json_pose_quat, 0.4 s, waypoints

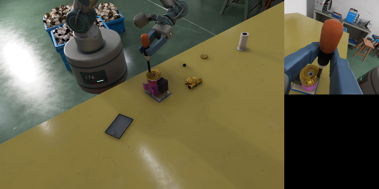R 324 320 233, 66 -67 -32, -71 -70 0, 28. Base. Camera 1142 394 781, -70 -10 -71, -1 99 -13
{"arm": {"position": [0.324, 0.320, 0.233], "rotation": [0.224, 0.751, -0.315, 0.536], "gripper": 0.028}, "base": [0.000, 0.000, 0.000]}

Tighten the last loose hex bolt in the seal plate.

{"arm": {"position": [0.324, 0.320, 0.258], "rotation": [0.224, 0.751, -0.314, 0.535], "gripper": 0.000}}
